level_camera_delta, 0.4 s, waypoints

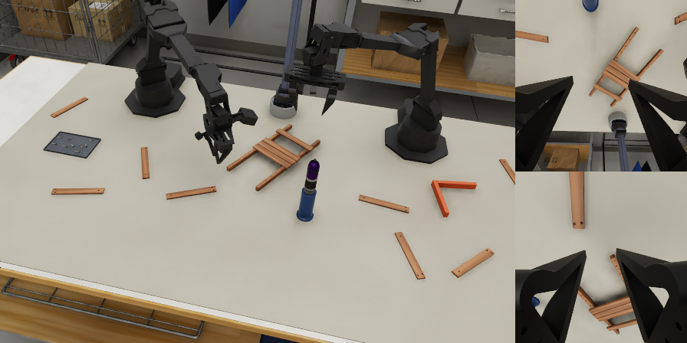R -81 797 900, -1 100 0, -39 0 92, 36. L 165 628 913, -1 100 1, -98 -1 22, 66. Camera 887, 3 69 73, 100 -4 0

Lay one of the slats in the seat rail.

R454515448500514500499 L500500500500500500500
